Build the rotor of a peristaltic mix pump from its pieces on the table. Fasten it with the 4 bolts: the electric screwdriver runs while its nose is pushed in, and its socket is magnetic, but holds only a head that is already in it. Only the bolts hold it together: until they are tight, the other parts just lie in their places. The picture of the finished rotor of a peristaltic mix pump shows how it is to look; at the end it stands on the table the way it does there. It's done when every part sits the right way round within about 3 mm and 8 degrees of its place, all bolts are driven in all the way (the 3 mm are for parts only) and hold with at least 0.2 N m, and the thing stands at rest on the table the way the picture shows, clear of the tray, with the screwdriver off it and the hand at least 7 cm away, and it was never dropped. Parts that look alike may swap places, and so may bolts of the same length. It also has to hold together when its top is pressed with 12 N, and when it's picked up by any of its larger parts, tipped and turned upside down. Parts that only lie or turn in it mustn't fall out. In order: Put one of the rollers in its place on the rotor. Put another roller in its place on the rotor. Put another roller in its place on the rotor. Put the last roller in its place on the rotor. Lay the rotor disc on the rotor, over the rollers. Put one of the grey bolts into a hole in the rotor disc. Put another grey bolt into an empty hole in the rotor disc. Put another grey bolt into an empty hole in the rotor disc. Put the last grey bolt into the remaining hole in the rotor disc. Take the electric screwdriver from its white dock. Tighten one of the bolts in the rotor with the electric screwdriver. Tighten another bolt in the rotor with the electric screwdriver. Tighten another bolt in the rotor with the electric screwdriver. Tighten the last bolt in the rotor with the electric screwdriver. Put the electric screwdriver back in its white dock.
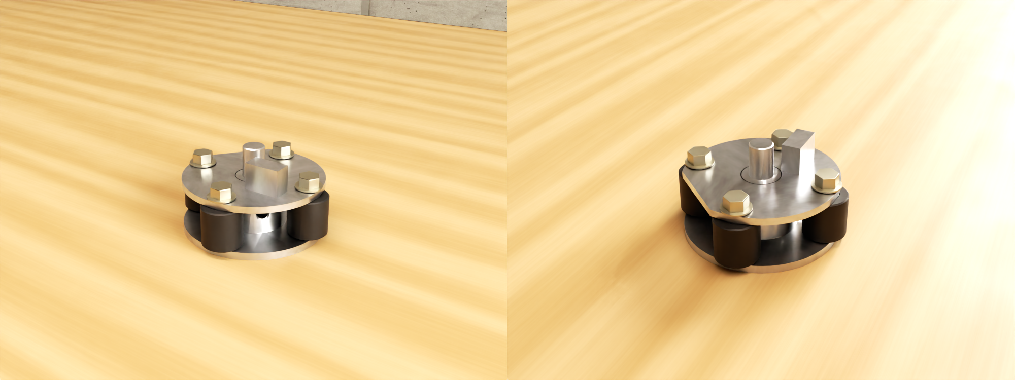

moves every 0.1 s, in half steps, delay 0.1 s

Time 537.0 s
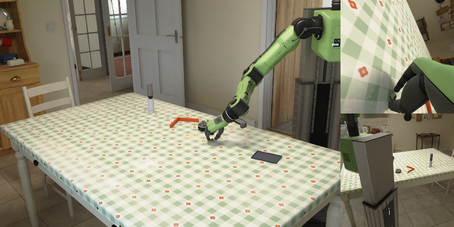C519 R542668646490586550402501479009t515529625i515564626m506543574r490540566e600604692

Ri500501500
hold
R500504500
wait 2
Ri500501500
R501502501
R501500501
Ri500501500
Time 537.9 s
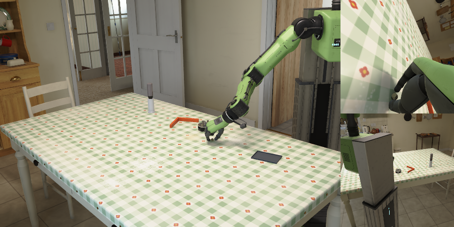C519 R542669646489586550402500479009t515530624i515564625m506543574r490540566e600604692

hold
Ri499501500
hold
Ri499500500
Ri500499500
hold
R500500500
hold
hold
hold
hold
hold
hold
Rt501499500
hold
R500498500
R500498500501500501500i500501500
hold
hold
Rt499500500
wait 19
Rt500505500i500495500
hold
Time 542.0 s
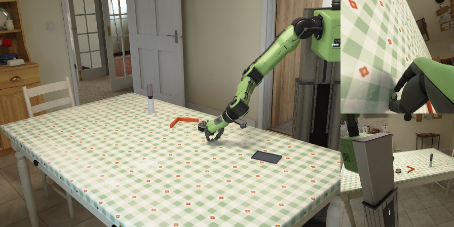C519 R542669646489586550402500479010t515529624i515564625m506543574r490540566e600604692

Rt500505500i500495500
Rt500505500i501495500
Rt500501500i500499500
Rt501504498i501495498m500500499r500500499
Rt501504498m500500497r500500497
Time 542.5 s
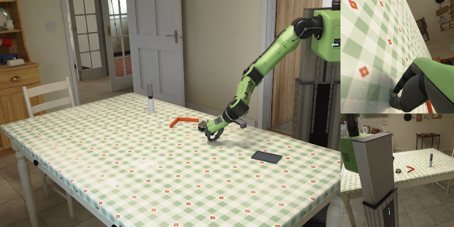C519 R542668646489586550402500479002t515534625i516559626m506543574r490540565e600604692

Rt501506498i501494498
R500498500m500500497r500500497
R500496500m500500497r500501497
R500492500503500500500m500500497
R501490499m500500497
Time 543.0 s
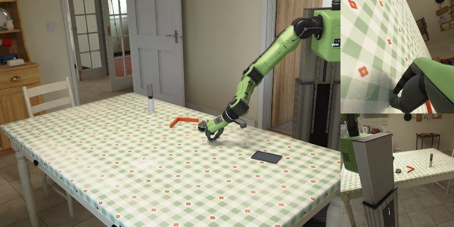C519 R542668646489586550402500479000t515535624i516557625m506543570r490541561e600604692

R501490499501500501500i500496499
R500494500501500501500
Rt500505499
hold
hold
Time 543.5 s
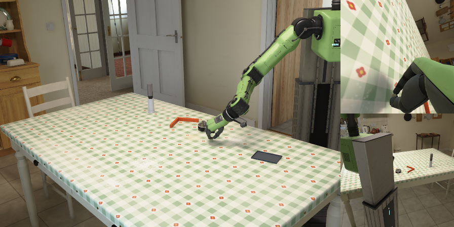C519 R542666646489585551402500479000t515535624i516557625m506544567r490541560e599604692

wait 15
Rt501505499
hold
hold
hold
hold
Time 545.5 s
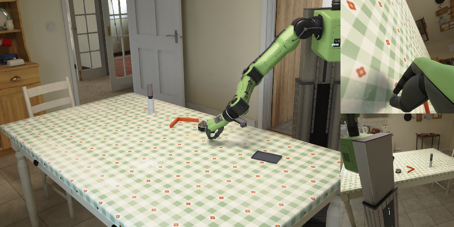C519 R542666646489585551402500479000t515535624i516557625m506544567r490541560e599604692

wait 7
Rt500505499
R500504500500500500500
R500510500497500500500
R500512500t500503499i500497499
Rt500500499i500499500
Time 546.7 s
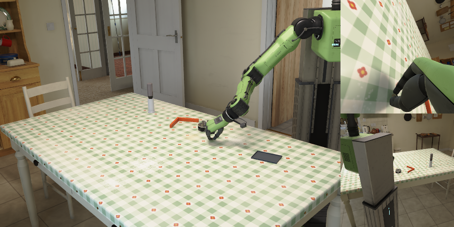C519 R542668646489586550402500479000t515535625i516557625m506544567r490541560e600604692

R501502499t500499500i500501500
Rt500497500i500503500
Rt500496500i499504500
Rt500496500i499505500m500500501r500500501
Rt500497500m500499503r500499503
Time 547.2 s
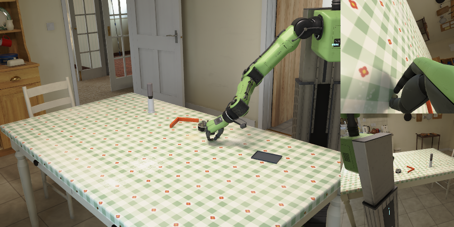C519 R542668646489586550402500479005t515532624i515561625m506544567r490541560e600604692

Rm500499504r500499504
Rr500499504
Ri500501500m500500502
Rm500500502r500500502
hold
Rm500501502
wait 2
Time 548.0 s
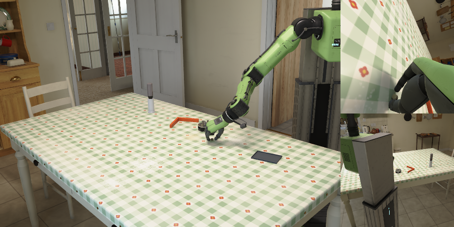C519 R542668646490586550402500479009t515529624i515564625m507543574r490540566e600604692

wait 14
R501502501
R503504506
hold
R500502503
hold
hold
hold
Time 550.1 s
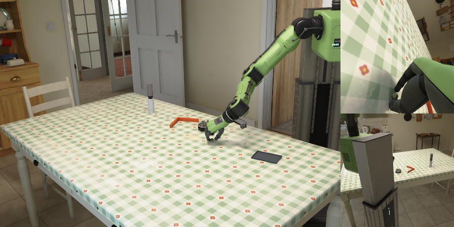C519 R542669646489586550402500479009t515530624i515564625m507543574r490540566e600604693

hold
hold
hold
R501500501
hold
hold
Rt500499500
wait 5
Rt501499501
hold
hold
R500500500t501500500
hold
hold
hold
hold
Rt500506500i500496500
hold
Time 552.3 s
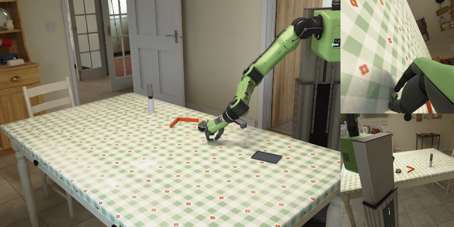C519 R542669647489586550402500479010t515529625i515564625m507543574r490540566e600604693

Rt500507499i500495500
Rt501506499i501495500
Rt500502499i500499499
Rt501504499i501495498m500500498r500500498
Rm500500497r500500497
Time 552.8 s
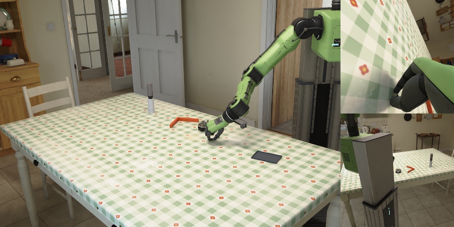C519 R542669647489586550402500479001t515536624i516559625m507543574r490540566e600604693

Rt500504499m500500497r500500497
R500498500m500500497r500500497
R500496500503500500500m500500497r500500497
R500492500m500500497r500501498
R501490499501500501500r500501498
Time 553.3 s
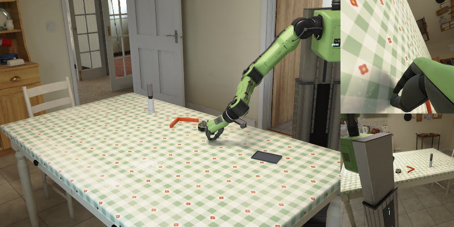C519 R542668647489585551402501479000t515536624i516558625m507544569r490540561e600604693

R500490500501500501500
hold
R500498500t501504499m500500499
hold
hold
